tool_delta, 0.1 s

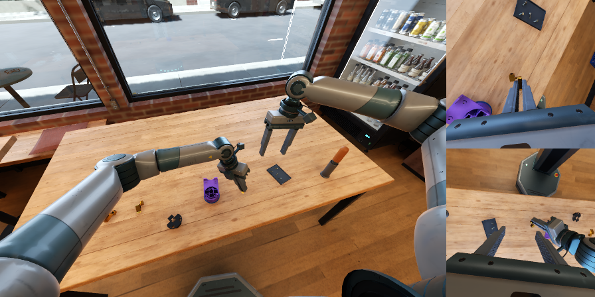R 195 481 438, -12 98 -14, -97 -14 -20, 82. L 91 686 396, 36 93 -11, 77 -36 -52, 9. Base. Camera 771, 0 73 69, 100 0 0

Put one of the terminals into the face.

R487562527482512490492 L469479450496519514491 B500500500
